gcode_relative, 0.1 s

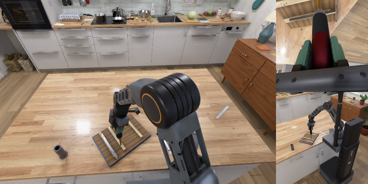R 415 243 217, -15 22 -96, -82 -57 0, 35. Base. Camera 23 161 829, 73 -5 -68, -7 -100 0

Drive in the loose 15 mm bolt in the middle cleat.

G91 G1 X0.0 Y0.0 Z0.0 A0.0 B0.0 C0.0 S0.0
